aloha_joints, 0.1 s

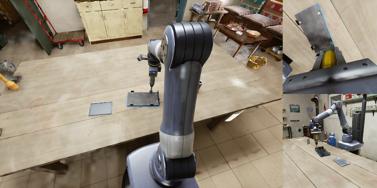R joints 9 34 80 1 65 100, 529 -71 152, 0 1 -100, 95 -33 0, 31. Torso joints 430. Base. Camera 13 134 689, 60 -16 -78, -25 -97 0
[0.158, 0.600, 1.402, 0.015, 1.137, 1.738, 0.29, 0.430, 0.000, 0.000, 0.000]

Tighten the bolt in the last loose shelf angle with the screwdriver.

[0.157, 0.592, 1.400, 0.010, 1.145, 1.741, 0.00, 0.430, 0.000, 0.000, 0.000]
